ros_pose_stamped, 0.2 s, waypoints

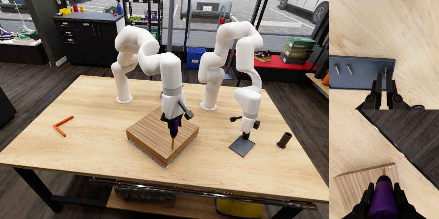R 591 85 288, 13 12 -98, 69 -73 0, 36. L 378 521 42, 10 14 -98, -80 61 0, 8. Camera 1147 87 807, -78 -7 -63, -11 99 3
right_pose: {position: {x: 0.5911, y: 0.0850, z: 0.2883}, orientation: {x: -0.926, y: -0.367, z: -0.086, w: 0.033}}
right_gripper: {position: 0.0359}
left_pose: {position: {x: 0.3782, y: 0.5212, z: 0.0417}, orientation: {x: -0.442, y: 0.893, z: 0.040, w: 0.078}}
left_gripper: {position: 0.0081}

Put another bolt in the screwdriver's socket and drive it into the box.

right_pose: {position: {x: 0.5912, y: 0.0849, z: 0.2805}, orientation: {x: -0.927, y: -0.364, z: -0.088, w: 0.035}}
right_gripper: {position: 0.0000}
left_pose: {position: {x: 0.3775, y: 0.5213, z: 0.0423}, orientation: {x: -0.445, y: 0.892, z: 0.039, w: 0.072}}
left_gripper: {position: 0.0090}
